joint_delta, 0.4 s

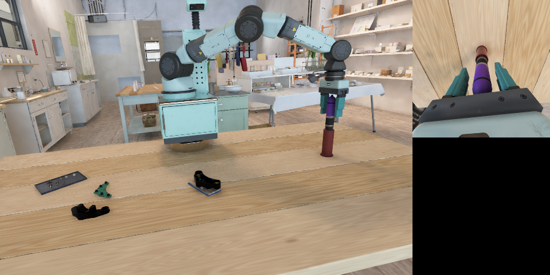R joints -45 64 33 60 -33 65 -21, 322 519 178, 0 0 -100, -99 -12 0, 60. Camera 1149 -133 392, -94 18 -29, 20 98 -6

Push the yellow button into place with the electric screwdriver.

R500501500501500499501460
